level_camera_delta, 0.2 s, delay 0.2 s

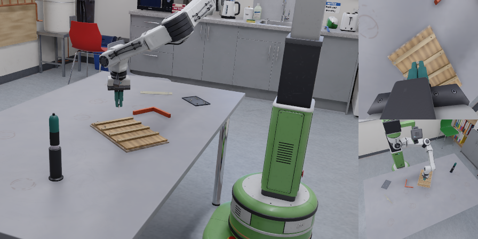R -227 569 1740, 1 99 14, 97 -4 22, 6. Base. Camera 682, 2 34 94, 100 -7 0

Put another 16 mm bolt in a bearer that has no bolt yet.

R519504406515503508499
